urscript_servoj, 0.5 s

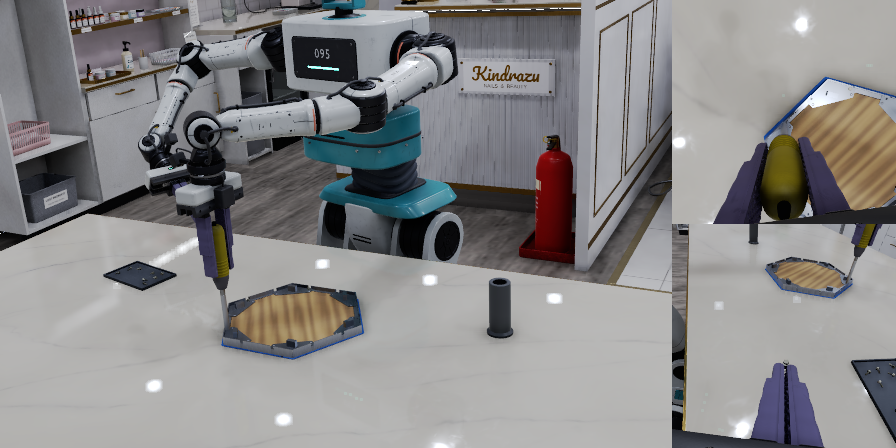R joints 58 82 -98 100 -22 47 -115, 363 -252 84, 15 85 -51, 99 -17 0, 2. L joints 82 16 -81 48 80 -90 132, 619 168 141, 1 0 -100, -98 -19 -1, 34. Torso joints 374. Base. Camera 1464 1358 721, -66 -68 -34, -70 71 -7
servoj([1.0190, 1.4305, -1.7147, 1.7486, -0.3912, 0.8216, -2.0037]) # right
rq_move(252) # right
servoj([1.4395, 0.2756, -1.4088, 0.8323, 1.3880, -1.5751, 2.3036]) # left
rq_move(187) # left
set_torso([0.374])
set_base([0.000, 0.000, 0.0000])

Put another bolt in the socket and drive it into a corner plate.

servoj([1.0289, 1.4408, -1.7116, 1.7601, -0.4004, 0.8255, -1.9863]) # right
rq_move(255) # right
servoj([1.4692, 0.2777, -1.4576, 0.8271, 1.4433, -1.5640, 1.2128]) # left
rq_move(207) # left
set_torso([0.368])
